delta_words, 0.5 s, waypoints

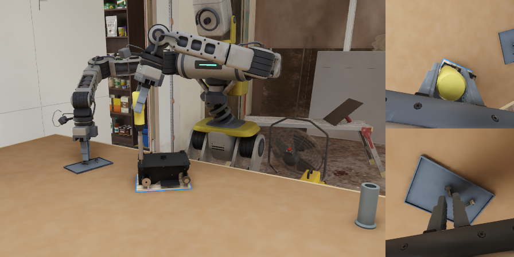R -391 383 1162, 0 100 0, 2 0 100, 12. L -160 161 939, -33 94 -11, -34 0 94, 34. Base. Camera 418, 0 23 97, 100 0 0

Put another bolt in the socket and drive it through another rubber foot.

R down 6 L up 1 tipaway 0 close 10 B500500500
